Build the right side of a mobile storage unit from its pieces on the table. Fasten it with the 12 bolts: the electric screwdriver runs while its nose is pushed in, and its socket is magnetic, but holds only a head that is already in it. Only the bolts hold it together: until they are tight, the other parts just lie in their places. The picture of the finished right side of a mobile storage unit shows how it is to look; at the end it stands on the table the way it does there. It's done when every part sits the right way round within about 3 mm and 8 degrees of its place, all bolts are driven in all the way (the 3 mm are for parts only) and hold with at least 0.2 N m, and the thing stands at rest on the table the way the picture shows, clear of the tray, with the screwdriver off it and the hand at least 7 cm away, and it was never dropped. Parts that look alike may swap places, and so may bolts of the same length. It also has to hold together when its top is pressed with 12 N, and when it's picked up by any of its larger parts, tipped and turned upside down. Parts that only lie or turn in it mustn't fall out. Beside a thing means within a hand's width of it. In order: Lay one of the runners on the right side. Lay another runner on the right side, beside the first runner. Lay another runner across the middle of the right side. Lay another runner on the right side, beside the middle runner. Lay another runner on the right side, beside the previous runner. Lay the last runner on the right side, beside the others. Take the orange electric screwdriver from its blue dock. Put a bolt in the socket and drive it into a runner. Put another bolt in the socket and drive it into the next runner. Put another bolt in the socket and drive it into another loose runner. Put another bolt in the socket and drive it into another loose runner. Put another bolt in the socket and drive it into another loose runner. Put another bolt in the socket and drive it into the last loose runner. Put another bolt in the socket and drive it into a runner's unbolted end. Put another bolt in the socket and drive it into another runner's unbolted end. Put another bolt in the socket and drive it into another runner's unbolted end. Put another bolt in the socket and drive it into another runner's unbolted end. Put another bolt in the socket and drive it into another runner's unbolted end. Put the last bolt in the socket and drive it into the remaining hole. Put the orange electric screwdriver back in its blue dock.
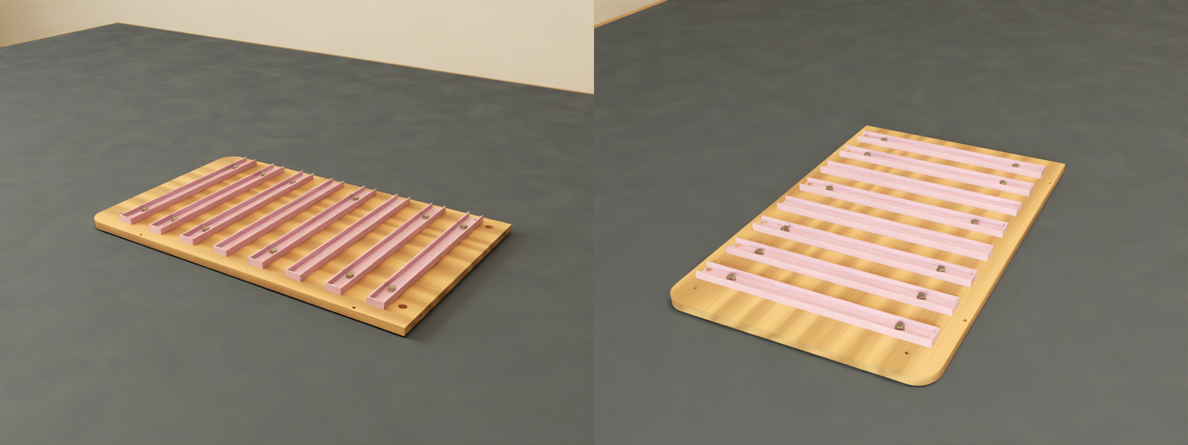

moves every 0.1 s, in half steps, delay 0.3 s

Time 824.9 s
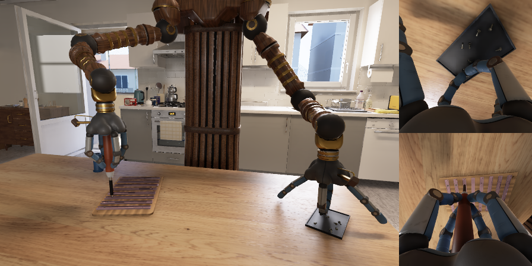C511 R422567440502600500573499569022t500475677i520499678m502517678r480503677e369456522 L605601420505600495438500422005t500512663i646500657m500488663r354500657e624515524

hold
Lt500498501m500501501r501500502
R500498502 Lt500496501m500504501
Lt500496501
R500498502 Lt500496500m500505500
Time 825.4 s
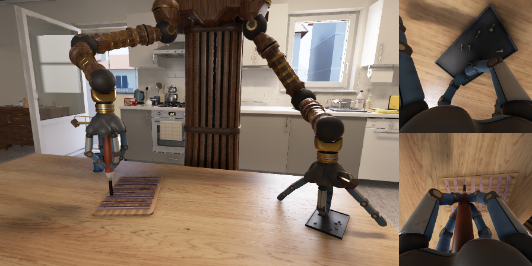C511 R422567440502600500573499569022t500475677i520499678m502517678r480503677e369456522 L605602420505600495437500422004t500512662i646500657m500488662r353500657e625515524

R500498500 Lt500499499i499500501m500502498r502500502
Lt500497498i493500506m500504497r506500505
R502498500 L500500502r507499506
R504498502 Li492500506r508499507
